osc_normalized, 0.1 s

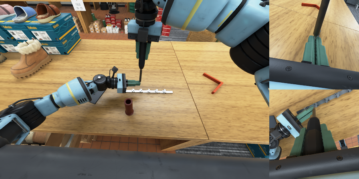R 565 -12 1023, -1 1 -100, -17 -99 -1, 27. L 561 1 845, 17 -97 -15, -98 -17 1, 2. Base. Camera 205 4 1251, 60 3 -80, 5 -100 0

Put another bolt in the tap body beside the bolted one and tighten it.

[-0.004, 0.000, -0.003, 0.000, 0.000, 0.000, 1.00, 0.001, -0.006, 0.000, -0.028, -0.006, 0.001, 1.00, 0.000, 0.000, 0.000]
